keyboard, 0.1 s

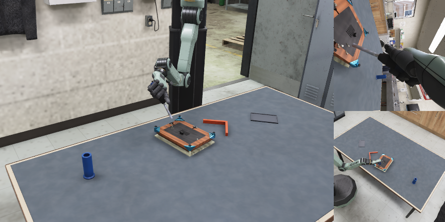R -81 658 1443, -58 63 -52, 41 -32 -85, 0, tips 81 114 94, 28 39 88, 7 36 72, -16 35 62. Base. Camera 836, 0 44 90, 100 -1 0

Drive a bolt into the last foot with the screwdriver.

> a4 f3 w7 i1 e3 l3
